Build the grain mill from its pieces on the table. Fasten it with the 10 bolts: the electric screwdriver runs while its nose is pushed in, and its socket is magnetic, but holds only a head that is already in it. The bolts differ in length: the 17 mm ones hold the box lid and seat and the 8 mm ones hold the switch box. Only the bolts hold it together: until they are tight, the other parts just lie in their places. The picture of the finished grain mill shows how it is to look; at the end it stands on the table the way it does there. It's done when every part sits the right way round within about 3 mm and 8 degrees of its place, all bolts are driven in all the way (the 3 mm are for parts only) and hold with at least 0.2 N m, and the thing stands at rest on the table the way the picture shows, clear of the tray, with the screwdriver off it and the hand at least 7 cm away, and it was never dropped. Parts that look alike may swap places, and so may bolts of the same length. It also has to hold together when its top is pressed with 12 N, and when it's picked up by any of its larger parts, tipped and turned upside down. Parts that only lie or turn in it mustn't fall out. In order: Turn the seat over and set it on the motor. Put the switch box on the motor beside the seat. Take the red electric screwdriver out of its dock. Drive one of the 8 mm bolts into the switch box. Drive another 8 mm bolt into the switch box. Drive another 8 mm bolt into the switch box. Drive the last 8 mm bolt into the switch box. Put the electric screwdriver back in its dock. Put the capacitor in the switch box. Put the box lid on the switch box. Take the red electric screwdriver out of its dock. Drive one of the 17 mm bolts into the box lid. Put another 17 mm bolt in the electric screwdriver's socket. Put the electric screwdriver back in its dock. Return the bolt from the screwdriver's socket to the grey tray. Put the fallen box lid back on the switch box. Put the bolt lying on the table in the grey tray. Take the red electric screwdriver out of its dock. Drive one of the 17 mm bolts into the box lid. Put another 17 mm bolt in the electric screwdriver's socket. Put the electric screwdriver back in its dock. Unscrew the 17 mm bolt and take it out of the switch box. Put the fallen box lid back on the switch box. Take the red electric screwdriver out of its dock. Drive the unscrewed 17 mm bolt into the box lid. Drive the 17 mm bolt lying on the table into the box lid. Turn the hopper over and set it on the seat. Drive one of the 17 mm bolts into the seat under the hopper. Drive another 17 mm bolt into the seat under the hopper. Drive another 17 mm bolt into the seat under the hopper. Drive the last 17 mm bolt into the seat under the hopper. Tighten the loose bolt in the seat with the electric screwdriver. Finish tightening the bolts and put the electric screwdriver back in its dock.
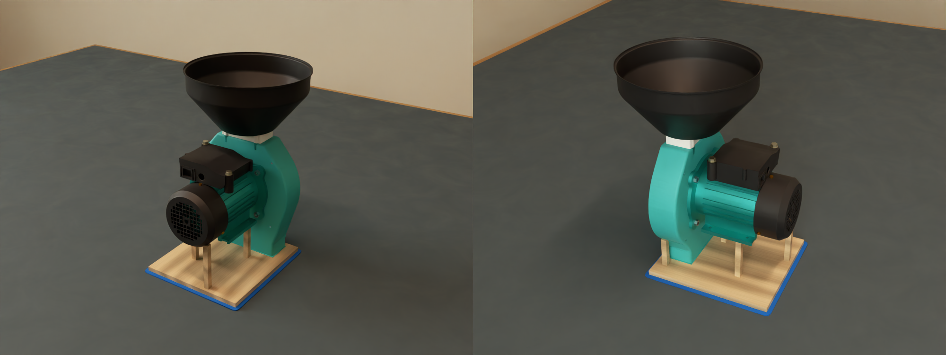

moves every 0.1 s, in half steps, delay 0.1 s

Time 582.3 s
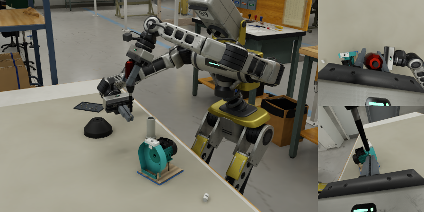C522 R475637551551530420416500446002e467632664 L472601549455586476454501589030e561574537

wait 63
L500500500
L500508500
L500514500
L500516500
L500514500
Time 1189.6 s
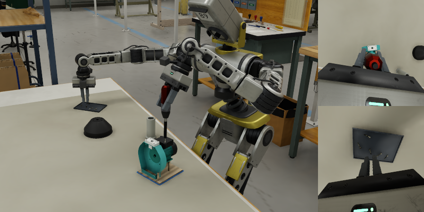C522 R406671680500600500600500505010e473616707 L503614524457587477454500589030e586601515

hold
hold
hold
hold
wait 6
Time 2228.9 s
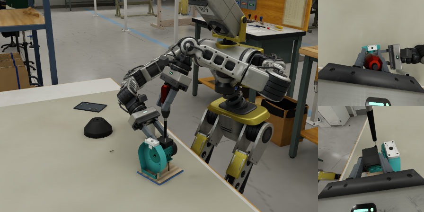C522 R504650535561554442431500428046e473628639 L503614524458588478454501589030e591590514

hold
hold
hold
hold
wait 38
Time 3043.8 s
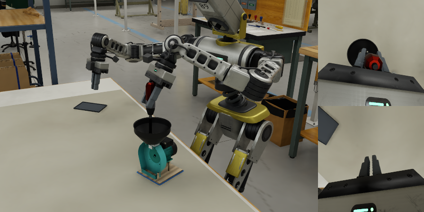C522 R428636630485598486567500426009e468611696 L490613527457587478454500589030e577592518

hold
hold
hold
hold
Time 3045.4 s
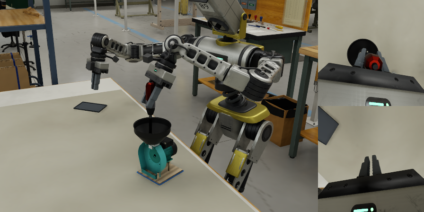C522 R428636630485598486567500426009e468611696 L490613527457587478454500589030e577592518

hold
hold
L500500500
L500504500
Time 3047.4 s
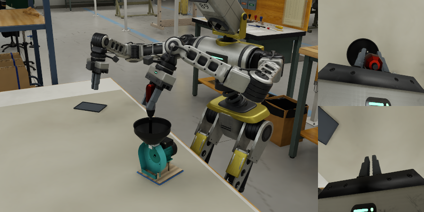C522 R428636630485598486567500426009e468611696 L490614527457587477454500589030e578593518

hold
hold
hold
hold
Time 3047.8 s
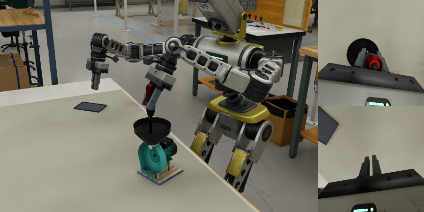C522 R428636630485598486567500426009e468611696 L490614527457587477454500589030e578593518

hold
hold
hold
hold
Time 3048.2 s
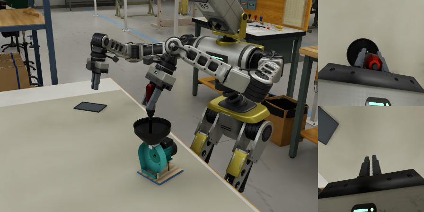C522 R428636630485598486567500426009e468611696 L490614527457587477454500589030e578593518

hold
hold
hold
hold
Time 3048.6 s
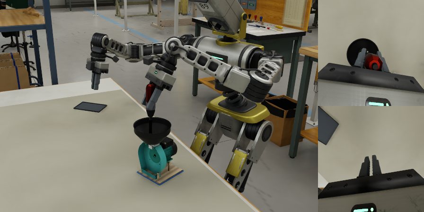C522 R428636630485598486567500426009e468611696 L490614527457587477454500589030e578593518

hold
hold
hold
hold
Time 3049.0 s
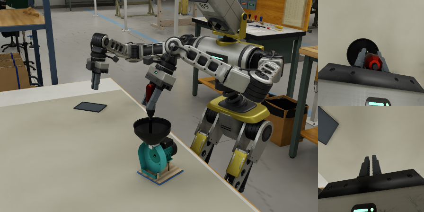C522 R428636630485598486567500426009e468611696 L490614527457587477454500589030e578593518

hold
hold
hold
L500502500
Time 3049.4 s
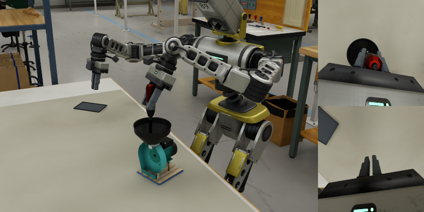C522 R428636630485598486567500426009e468611696 L490614527457587477454500589030e578593518

L500498500
L500496500
hold
L498496502
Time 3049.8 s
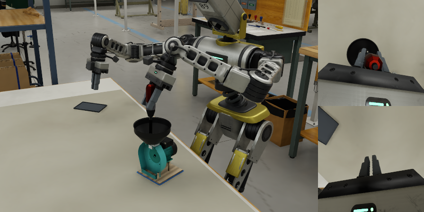C522 R428636630485598486567500426009e468611696 L490614527457588478454500589030e578593518

hold
L500500500
L502502500
L502504500
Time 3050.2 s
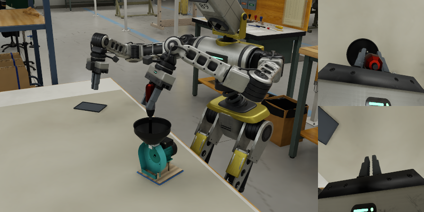C522 R428636630485598486567500426009e468611696 L490615527457588478454501589030e578593518

L500502500
hold
hold
hold
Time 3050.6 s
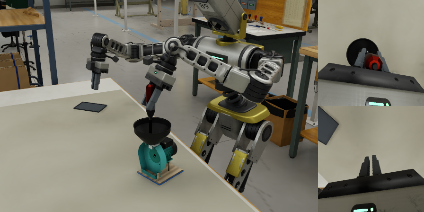C522 R428636630485598486567500426009e468611696 L490615527457587478454500589030e578593518

hold
hold
hold
hold
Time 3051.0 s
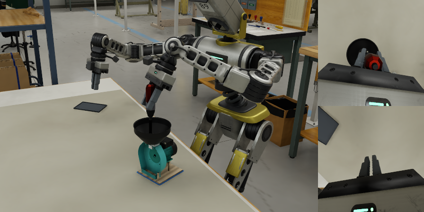C522 R428636630485598486567500426009e468611696 L490615527457587477454500589030e578593518

hold
hold
L500502500
hold
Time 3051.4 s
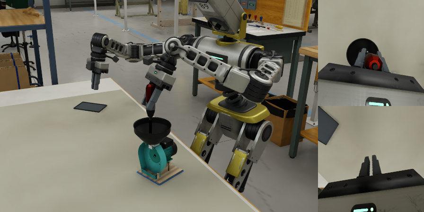C522 R428636630485598486567500426009e468611696 L490615527457587477454501589030e578593518

hold
hold
hold
hold
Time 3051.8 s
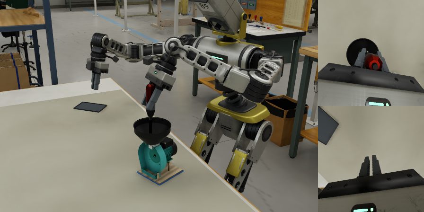C522 R428636630485598486567500426009e468611696 L490615527457587477454501589030e578593518

hold
hold
hold
hold
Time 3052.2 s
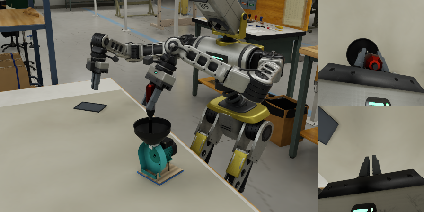C522 R428636630485598486567500426009e468611696 L490615527457587477454501589030e578593518

hold
hold
hold
hold
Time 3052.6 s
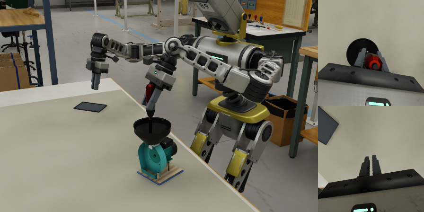C522 R428636630485598486567500426009e468611696 L490615527457587477454501589030e578593518

hold
hold
hold
hold
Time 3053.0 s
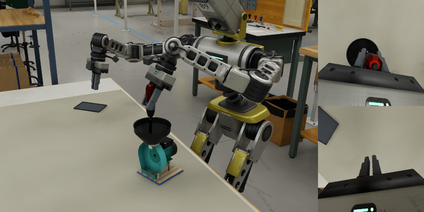C522 R428636630485598486567500426009e468611696 L490615527457587477454501589030e578593518

hold
hold
hold
hold
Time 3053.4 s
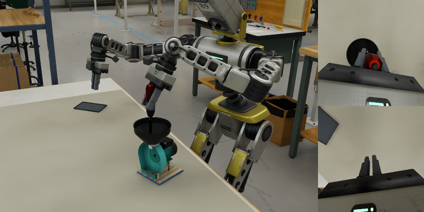C522 R428636630485598486567500426009e468611696 L490615527457587477454501589030e578593518

hold
hold
hold
hold
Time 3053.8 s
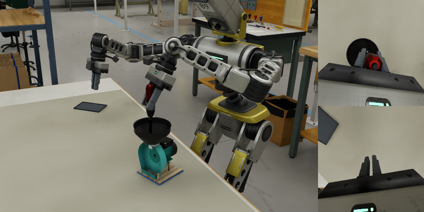C522 R428636630485598486567500426009e468611696 L490615527457587477454501589030e578593518

L500506500
L500510500
L500512500
L500512500
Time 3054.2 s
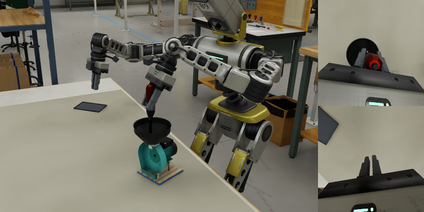C522 R428636630485598486567500426009e468611696 L490615527457587477454501589030e578593518

L500512500
hold
hold
hold
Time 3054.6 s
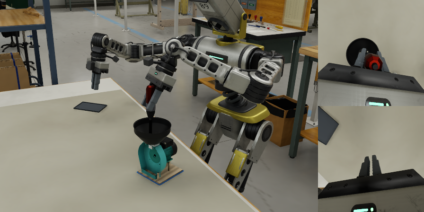C522 R428636630485598486567500426009e468611696 L491616527457587477454501589030e578594518

hold
hold
hold
hold
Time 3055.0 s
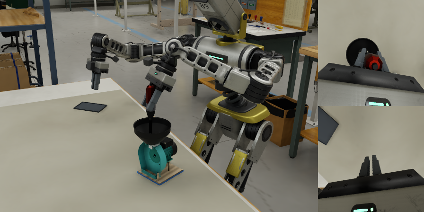C522 R428636630485598486567500426009e468611696 L490616527457587477454501589030e578594518

hold
hold
hold
hold
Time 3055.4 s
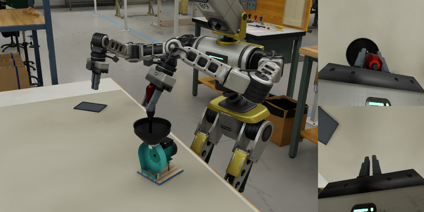C522 R428636630485598486567500426009e468611696 L490616527457587477454501589030e578594518

hold
hold
hold
hold
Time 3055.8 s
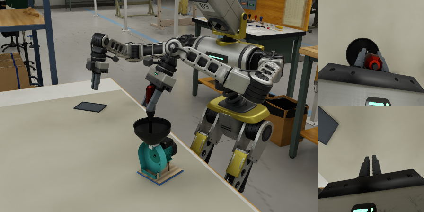C522 R428636630485598486567500426009e468611696 L490616527457587477454501589030e578594518

hold
hold
hold
hold
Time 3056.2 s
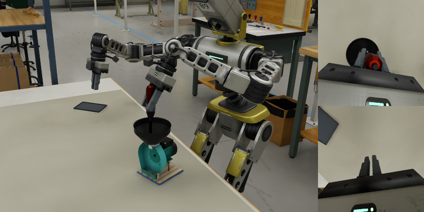C522 R428636630485598486567500426009e468611696 L490616527457587477454501589030e578594518

hold
hold
hold
hold
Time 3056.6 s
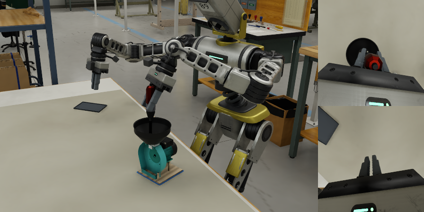C522 R428636630485598486567500426009e468611696 L490616527457587477454501589030e578594518

hold
hold
hold
hold
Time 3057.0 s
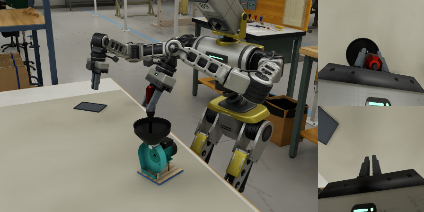C522 R428636630485598486567500426009e468611696 L490616527457587477454501589030e578594518

L500506500
hold
hold
hold
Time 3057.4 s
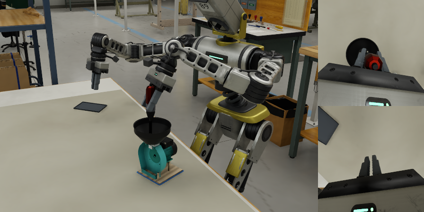C522 R428636630485598486567500426009e468611696 L490616527457587477454501589030e578594518

hold
hold
hold
hold
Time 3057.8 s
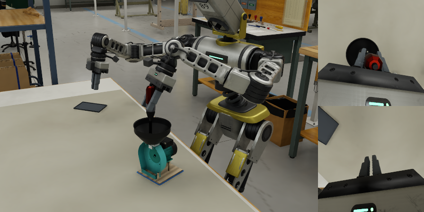C522 R428636630485598486567500426009e468611696 L490616527457587477454501589030e578594518

hold
hold
hold
hold
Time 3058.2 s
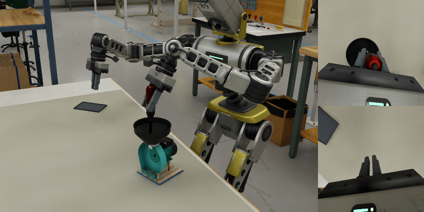C522 R428636630485598486567500426009e468611696 L490616527457587477454501589030e578594518

hold
hold
hold
hold
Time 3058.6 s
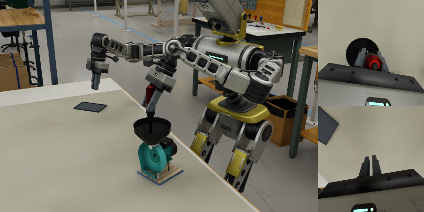C522 R428636630485598486567500426009e468611696 L490616527457587477454501589030e578594518

hold
hold
hold
L500508500
